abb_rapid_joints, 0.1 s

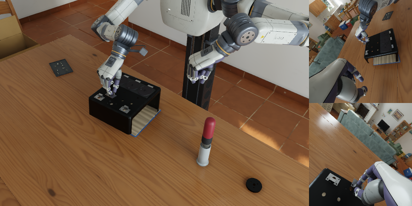R joints 57 12 -63 98 20 -90 60, 586 35 949, 10 2 -100, 99 10 10, 0, tips 16 38 123, 16 56 124, 6 45 63, -10 43 56, -22 42 51. L joints 59 87 -47 118 106 -66 -20, 440 329 1072, 0 0 -100, -64 77 0, 4, tips 16 -33 124, 16 -61 125, 6 -43 74, -10 -40 66, -22 -40 59. Torso joints 708. Base. Camera 1076 710 1611, -55 -50 -66, -67 74 0
T_ROB_R: MoveAbsJ [56.9,12.1,-63.2,97.8,20.2,-89.5,59.7], vmax, fine, tool0;
T_ROB_R: g_MoveTo 0.0;
T_ROB_R: Set_thumb [16.3,37.5,122.9];
T_ROB_R: Set_index [16.5,56.1,123.9];
T_ROB_R: Set_middle [6.4,44.7,62.9];
T_ROB_R: Set_ring [-9.8,42.7,55.7];
T_ROB_R: Set_little [-21.7,41.6,50.8];
T_ROB_L: MoveAbsJ [59.2,86.8,-47.1,118.2,106.5,-66.4,-20.3], vmax, fine, tool0;
T_ROB_L: g_MoveTo 4.2;
T_ROB_L: Set_thumb [15.5,-33.0,124.0];
T_ROB_L: Set_index [15.7,-61.0,125.2];
T_ROB_L: Set_middle [6.5,-43.3,74.1];
T_ROB_L: Set_ring [-10.0,-40.0,66.1];
T_ROB_L: Set_little [-21.5,-39.6,59.1];
Set_torso [707.7];
Set_base [0.0,0.0,0.0];

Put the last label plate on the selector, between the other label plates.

T_ROB_R: Set_thumb [17.2,44.4,120.8];
T_ROB_R: Set_index [17.6,48.2,121.0];
T_ROB_R: Set_middle [6.3,44.7,62.9];
T_ROB_R: Set_ring [-9.9,42.9,55.3];
T_ROB_R: Set_little [-21.3,41.6,50.9];
T_ROB_L: g_MoveTo 4.8;
T_ROB_L: Set_thumb [15.5,-33.5,123.8];
T_ROB_L: Set_index [15.6,-61.1,125.2];
T_ROB_L: Set_middle [6.4,-43.1,74.1];
T_ROB_L: Set_ring [-10.0,-40.0,66.2];
T_ROB_L: Set_little [-21.4,-39.6,58.6];
